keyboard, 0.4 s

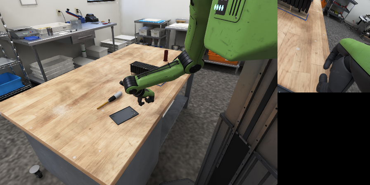R 36 536 716, 1 99 12, 78 -8 63, 4, tips 17 33 107, 18 61 107, 6 43 74, -10 40 66. Base. Camera 606, 0 54 84, 100 0 0

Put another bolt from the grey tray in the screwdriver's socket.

> a43 f30 s25 k1 e9 l2 x1
